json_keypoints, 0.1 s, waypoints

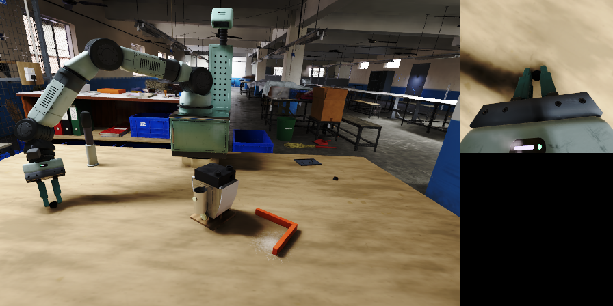R 458 -397 26, 39 35 -85, 67 -75 -1, 20. Camera 1076 125 413, -95 1 -32, 0 100 4
{"arm": {"points": [412.2, -439.3, 128.8, 445.0, -382.2, 26.6, 471.8, -412.1, 26.3]}}

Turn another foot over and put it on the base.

{"arm": {"points": [420.0, -431.9, 134.6, 447.4, -383.7, 26.7, 471.0, -410.4, 26.7]}}
